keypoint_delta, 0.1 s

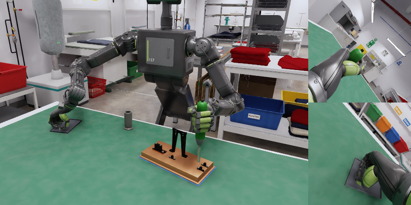R -458 559 1078, 0 100 0, -97 0 24, 7, tips 17 32 106, 18 63 108, 6 44 74, -10 41 66, -22 39 60. L 106 317 703, -85 -7 -52, -52 13 84, 0, tips 35 -63 103, 20 -36 70, 5 -35 69, -9 -31 65, -21 -30 63. Base. Camera 562, 0 36 93, 100 -1 0

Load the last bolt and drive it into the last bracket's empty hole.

R500503500504500498495500500t500500500i499500500m500500500r500500499l500500500 L500499500500501500500501500t499498498i500492486m500488490r499487489l501490485 B500500500
